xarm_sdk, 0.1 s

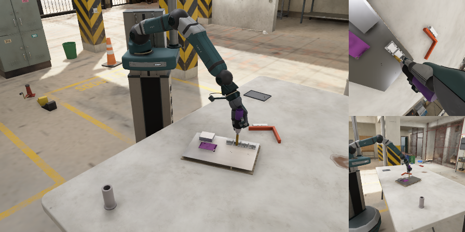R 575 535 144, 85 12 -51, -47 60 -64, 0, tips 72 92 79, 22 52 86, 5 42 72. Base. Camera 1692 394 815, -87 -12 -48, -11 99 -4
arm.set_servo_cartesian([574.6, 535.0, 144.0, -128.5, 34.7, -106.6])
arm.set_gripper_position(0)
arm.move_thumb(71.6, 91.8, 78.5)
arm.move_index(22.0, 51.8, 85.5)
arm.move_middle(4.9, 42.1, 72.5)
base.move(0.0, 0.0, 0.0)

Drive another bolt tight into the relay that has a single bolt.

arm.set_servo_cartesian([576.5, 532.7, 140.2, -128.5, 34.9, -106.6])
arm.move_thumb(64.0, 95.6, 79.5)
arm.move_index(22.1, 50.0, 80.8)
arm.move_middle(4.8, 44.0, 66.7)
